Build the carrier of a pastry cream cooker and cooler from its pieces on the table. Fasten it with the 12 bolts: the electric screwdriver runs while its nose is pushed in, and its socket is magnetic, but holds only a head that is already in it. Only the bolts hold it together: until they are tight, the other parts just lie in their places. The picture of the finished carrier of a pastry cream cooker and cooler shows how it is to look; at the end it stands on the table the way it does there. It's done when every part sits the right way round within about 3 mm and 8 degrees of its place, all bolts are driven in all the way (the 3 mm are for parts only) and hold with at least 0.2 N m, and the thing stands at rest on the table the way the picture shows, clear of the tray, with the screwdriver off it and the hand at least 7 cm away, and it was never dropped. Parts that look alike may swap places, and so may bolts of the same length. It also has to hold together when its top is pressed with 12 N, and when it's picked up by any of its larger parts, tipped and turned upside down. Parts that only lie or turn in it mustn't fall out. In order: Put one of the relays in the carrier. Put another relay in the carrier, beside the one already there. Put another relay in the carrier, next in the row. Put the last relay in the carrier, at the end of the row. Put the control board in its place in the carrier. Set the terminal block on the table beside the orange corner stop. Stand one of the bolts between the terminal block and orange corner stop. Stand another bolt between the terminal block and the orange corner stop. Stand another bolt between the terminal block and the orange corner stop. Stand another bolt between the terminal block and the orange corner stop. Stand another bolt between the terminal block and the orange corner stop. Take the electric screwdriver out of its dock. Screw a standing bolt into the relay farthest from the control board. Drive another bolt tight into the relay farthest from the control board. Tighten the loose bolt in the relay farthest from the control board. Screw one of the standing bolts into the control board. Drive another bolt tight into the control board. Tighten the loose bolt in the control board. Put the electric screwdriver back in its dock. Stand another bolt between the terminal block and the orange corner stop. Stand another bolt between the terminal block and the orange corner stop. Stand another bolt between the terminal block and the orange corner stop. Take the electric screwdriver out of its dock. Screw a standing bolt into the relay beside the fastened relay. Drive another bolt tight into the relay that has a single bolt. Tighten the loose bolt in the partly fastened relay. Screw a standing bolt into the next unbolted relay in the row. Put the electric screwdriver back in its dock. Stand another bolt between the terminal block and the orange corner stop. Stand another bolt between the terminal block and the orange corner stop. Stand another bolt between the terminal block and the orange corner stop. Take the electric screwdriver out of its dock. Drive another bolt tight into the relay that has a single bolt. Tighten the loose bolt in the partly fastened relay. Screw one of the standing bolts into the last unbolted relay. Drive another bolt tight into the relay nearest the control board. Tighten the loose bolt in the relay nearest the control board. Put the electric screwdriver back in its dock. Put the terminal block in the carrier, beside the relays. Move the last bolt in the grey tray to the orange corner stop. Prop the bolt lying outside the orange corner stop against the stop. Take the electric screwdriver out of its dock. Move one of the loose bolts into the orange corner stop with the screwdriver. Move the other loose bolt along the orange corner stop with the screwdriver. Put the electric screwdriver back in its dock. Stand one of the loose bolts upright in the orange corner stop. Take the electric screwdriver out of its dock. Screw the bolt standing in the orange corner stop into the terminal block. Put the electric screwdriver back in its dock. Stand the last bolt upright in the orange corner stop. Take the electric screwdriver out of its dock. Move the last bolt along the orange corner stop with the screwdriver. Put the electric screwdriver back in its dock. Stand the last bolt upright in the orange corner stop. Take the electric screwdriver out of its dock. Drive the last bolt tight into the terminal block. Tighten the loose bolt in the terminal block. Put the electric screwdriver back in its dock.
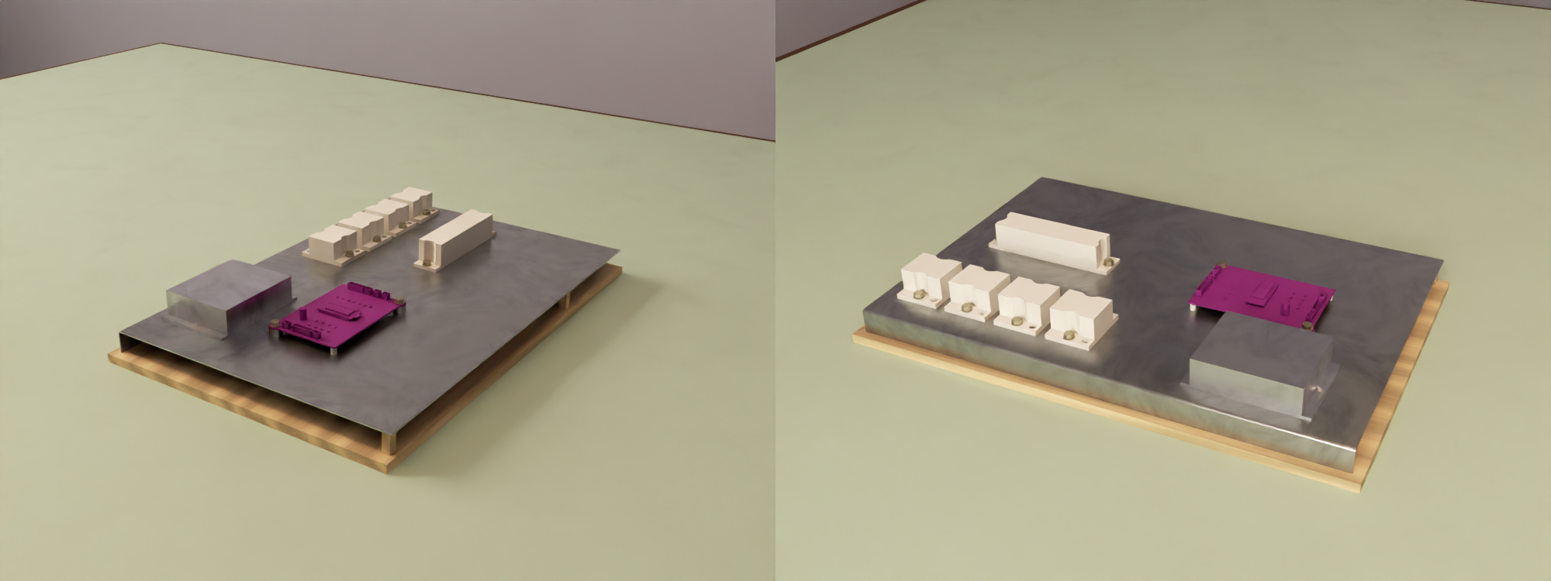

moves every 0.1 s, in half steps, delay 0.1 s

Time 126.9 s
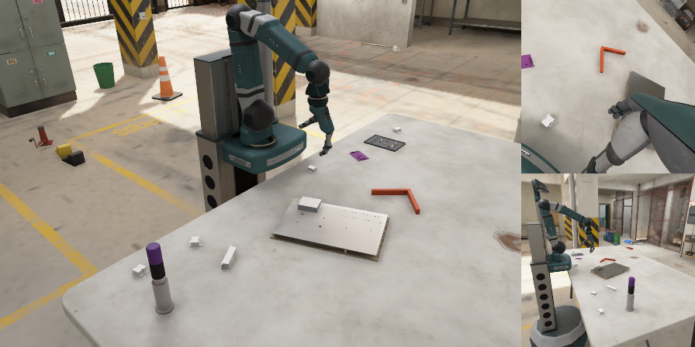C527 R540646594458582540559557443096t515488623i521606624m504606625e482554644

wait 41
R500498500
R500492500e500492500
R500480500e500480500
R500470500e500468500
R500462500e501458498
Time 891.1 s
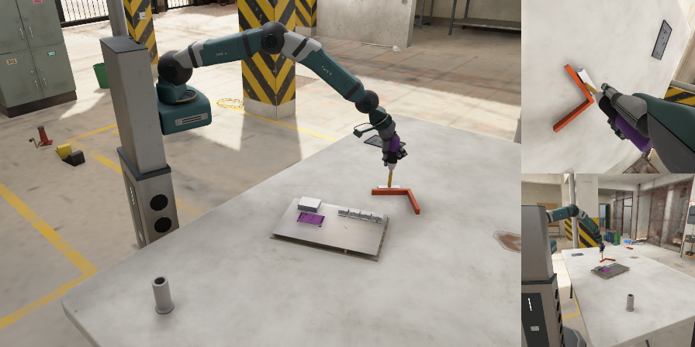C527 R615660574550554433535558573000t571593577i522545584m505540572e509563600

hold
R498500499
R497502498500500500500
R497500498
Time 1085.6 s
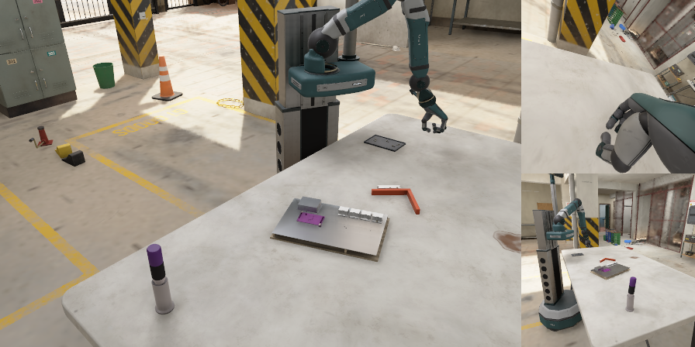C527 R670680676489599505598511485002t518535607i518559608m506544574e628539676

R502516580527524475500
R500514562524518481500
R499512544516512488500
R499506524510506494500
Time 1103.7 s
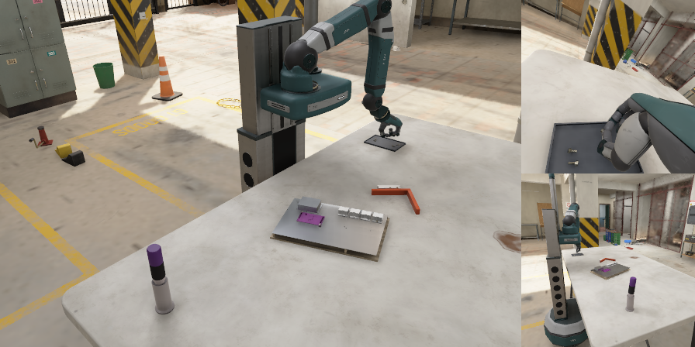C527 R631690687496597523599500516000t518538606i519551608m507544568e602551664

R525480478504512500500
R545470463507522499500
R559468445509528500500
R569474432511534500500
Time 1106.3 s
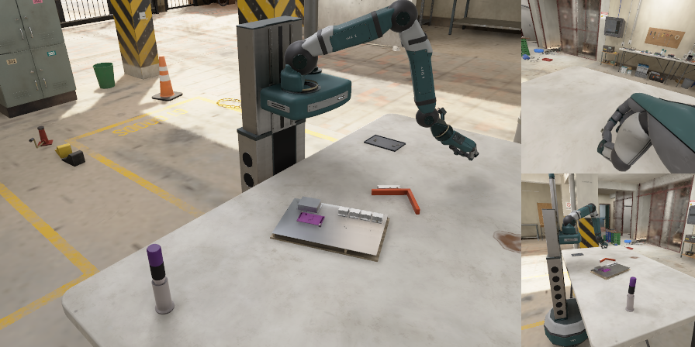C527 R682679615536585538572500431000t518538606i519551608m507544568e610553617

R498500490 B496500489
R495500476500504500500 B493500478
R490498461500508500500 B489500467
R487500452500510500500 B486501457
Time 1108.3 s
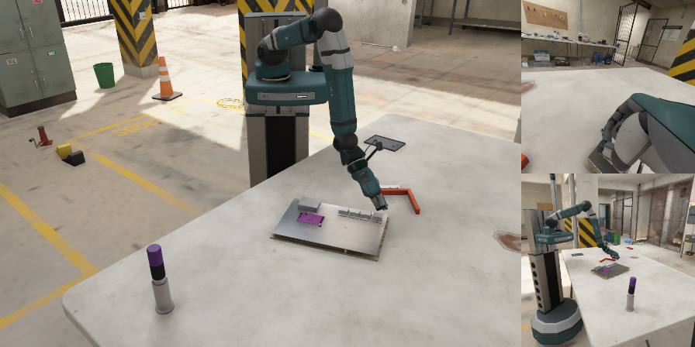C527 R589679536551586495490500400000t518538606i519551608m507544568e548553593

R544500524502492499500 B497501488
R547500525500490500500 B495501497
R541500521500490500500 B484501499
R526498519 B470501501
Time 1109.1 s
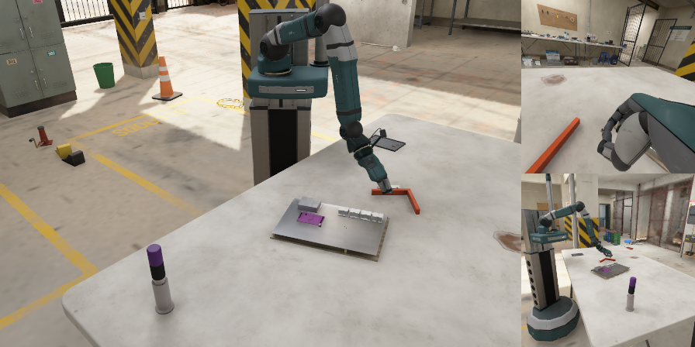C527 R600679566552586498496500400000t518538606i519551608m507544568e555553621

B449500502
B458500502
B471500502
B486500503
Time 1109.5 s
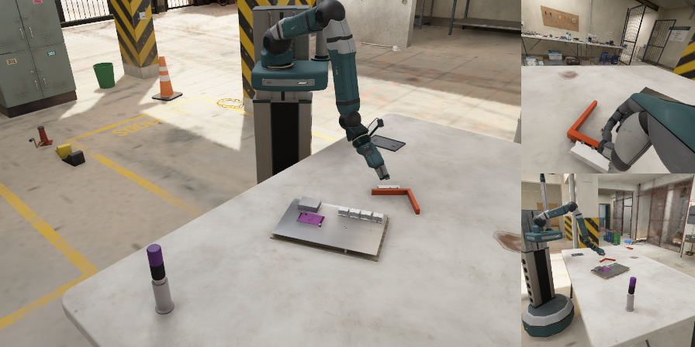C527 R603679584552586498496500400000t518538606i519551608m507544568e558553639

R498502496
R496502495
R494500496500502500500
R495498498
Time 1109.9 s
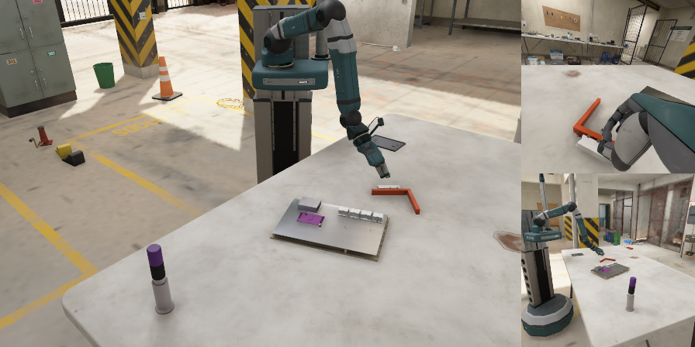C527 R604679585552586499497500400000t518538606i519551608m507544568e558553640

R496500497
hold
R500500500
R501498502
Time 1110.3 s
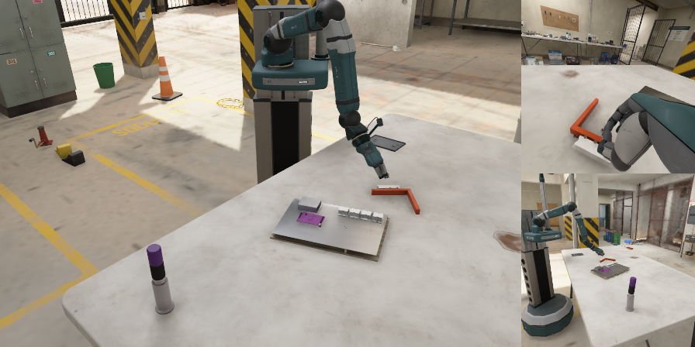C527 R603679584552586498496500400000t518538606i519551608m507544568e557553640

hold
R500500500
hold
hold
Rt501502499
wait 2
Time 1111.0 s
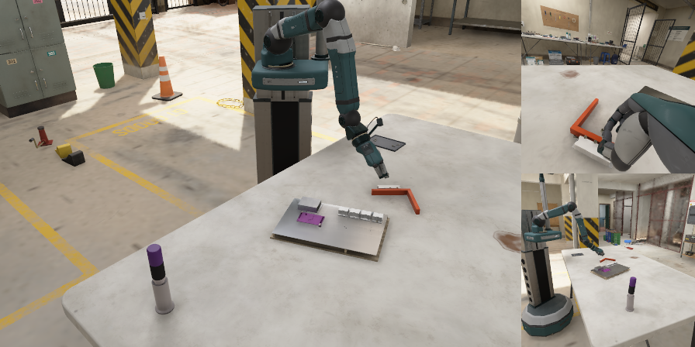C527 R603679584552586498496500400000t518538606i519551608m507544568e557553640

hold
hold
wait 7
R500504500t500502499
R500520496
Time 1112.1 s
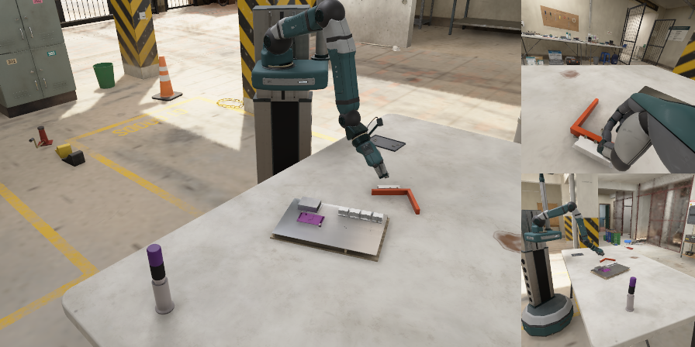C527 R603679584552586498496500400000t518538606i519551608m507544568e557553640

R501536493
R498542492
R497538495
R498530496
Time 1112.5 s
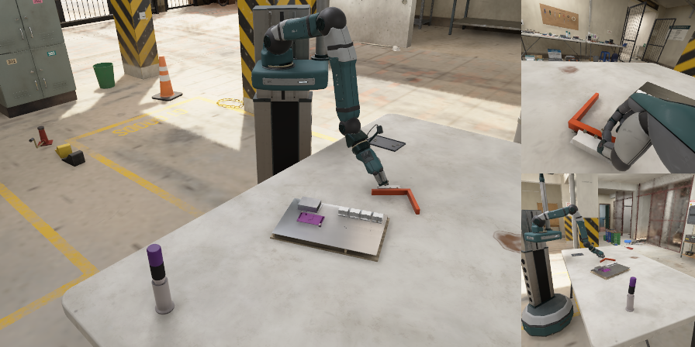C527 R603687583551586498496500400000t518538606i519551608m507544568e558559638

R499522498
hold
hold
hold
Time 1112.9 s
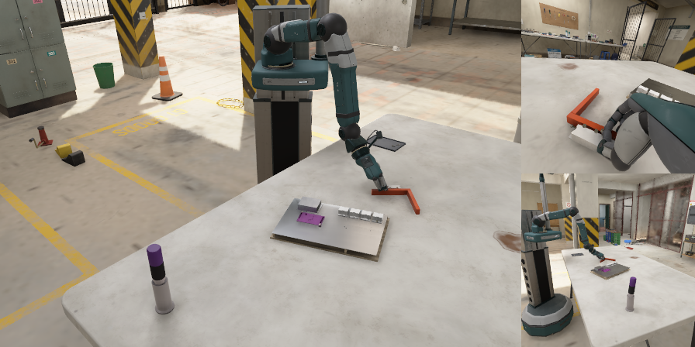C527 R603691583551586498496500400000t518538606i519551608m507544568e559564636

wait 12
R500502500
hold
R500502500
R500502500
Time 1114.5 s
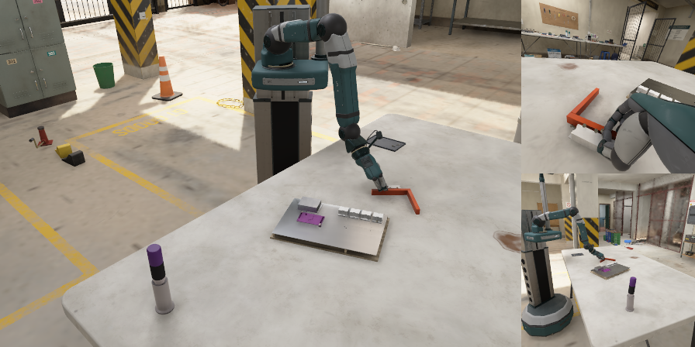C527 R603691583551586498496500400000t518538606i519551608m507544568e559564636

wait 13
Ri500499499
Rt500501500i500499500
Rt500499500i500501500
Rt500497500i500503500
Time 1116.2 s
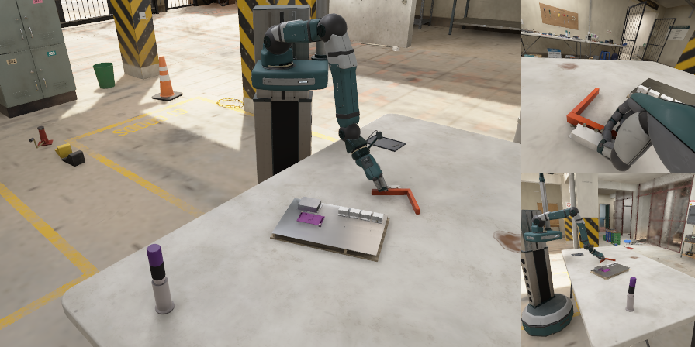C527 R603691583551586498496500400000t518538606i519551608m507544568e559564636

hold
Rt500499500i499505500m500500502
Rt500501500m500499503
Rm500499504
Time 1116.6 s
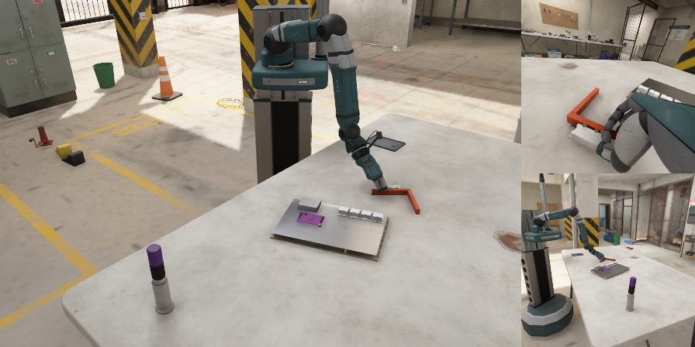C527 R603691583551586498496500400000t518536606i519555608m507544569e559564636

hold
Rm500500502
Rt499494500i499506500m499501502
Rt499494501
hold
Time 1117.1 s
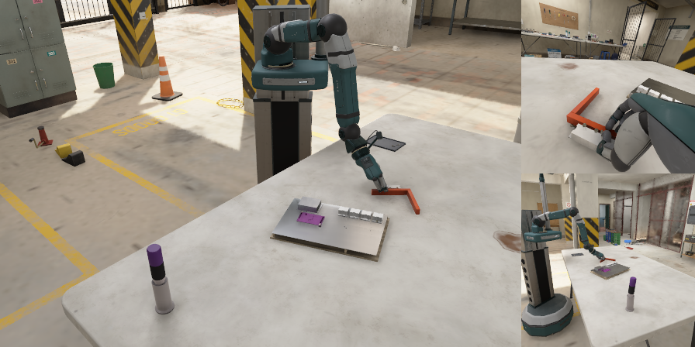C527 R603691583551586498496500400000t518536606i518558608m507543573e559564636

Rm500500501
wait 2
R500498500
R498488505
R495478513
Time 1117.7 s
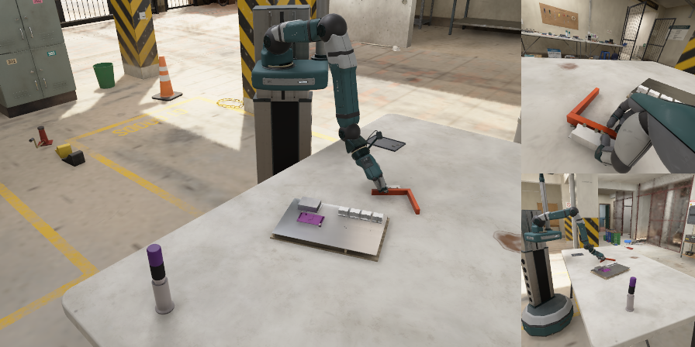C527 R603691583551586498496500400007t517531607i518563608m506544574e559564636

R493474523
R491478528
R495488518
R499496507
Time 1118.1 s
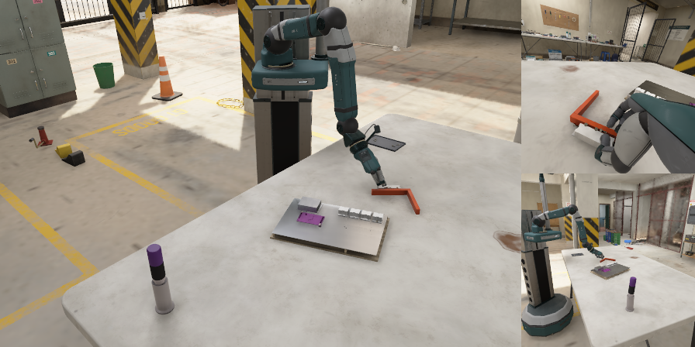C527 R601686587552586498496500400007t517531607i518563608m506544574e559559638

R501500502500500500500
hold
hold
hold
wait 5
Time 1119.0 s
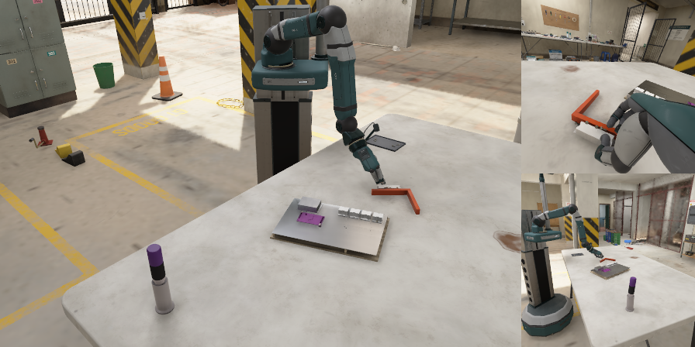C527 R601686588552585498496500400007t517531607i518563608m506544574e559558638

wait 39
R506500493t501505500i501495500
R518502483
R527506476t500505500
R525512477499500498500i501495500
